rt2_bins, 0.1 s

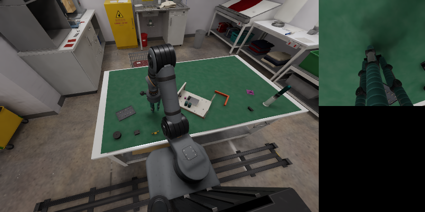R 505 81 58, 0 0 -100, -97 -23 0, 35. Base. Camera 12 153 764, 58 -13 -80, -22 -98 0

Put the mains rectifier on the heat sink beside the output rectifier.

0 129 116 140 128 128 124 197 128 128 128
